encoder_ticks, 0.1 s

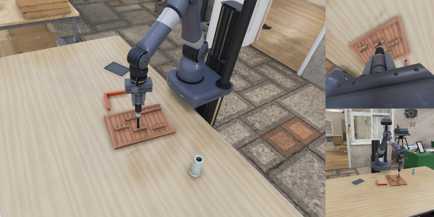R joints -18 32 90 0 58 -52, 473 139 954, 0 1 -100, 94 -34 0, 30. Torso joints 500. Base. Camera 844 817 1641, -44 -59 -68, -84 54 8
1839,2408,3076,2051,2708,1456,30,500,0,0,2048

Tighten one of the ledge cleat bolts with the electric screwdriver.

1839,2412,3078,2051,2703,1455,1,500,0,0,2048
